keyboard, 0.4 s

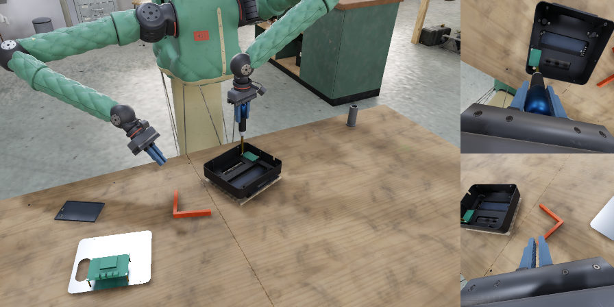R -263 762 1063, 62 71 -33, -45 -2 -89, 7. L 29 693 1246, -1 100 0, -74 -1 -68, 34. Camera 913, -1 57 82, 100 2 0

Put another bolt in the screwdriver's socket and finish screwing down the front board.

L> f1 x34
